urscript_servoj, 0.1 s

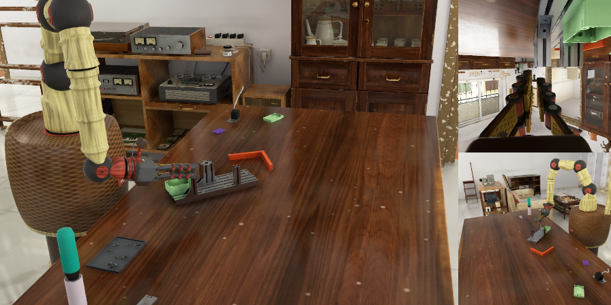R joints 48 27 47 102 88 75 3, 495 -115 118, 71 66 -26, -69 73 -2, 6. Torso joints 207. Base. Camera 1052 -1520 809, -27 88 -39, 96 27 -4
servoj([0.8398, 0.4652, 0.8234, 1.7786, 1.5290, 1.3112, 0.0486])
rq_move(244)
set_torso([0.207])
set_base([0.000, 0.000, 0.0000])

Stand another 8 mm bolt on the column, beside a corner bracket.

servoj([0.8379, 0.4742, 0.8371, 1.7797, 1.5282, 1.3107, 0.0255])
rq_move(248)
set_base([0.000, 0.000, -0.0001])
